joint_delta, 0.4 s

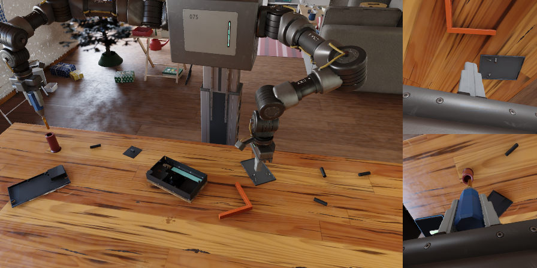R joints 118 69 -135 71 -75 16 84, 440 -671 266, -1 1 -100, -10 100 1, 34. L joints 89 38 -113 111 -68 -9 -84, 459 269 152, 0 0 -100, -91 -42 0, 0. Torso joints 822. Base. Camera 1221 291 892, -75 -23 -62, -28 96 -2

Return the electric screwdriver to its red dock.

R470500503492527498497466 L500501500500500500499500 B500500500
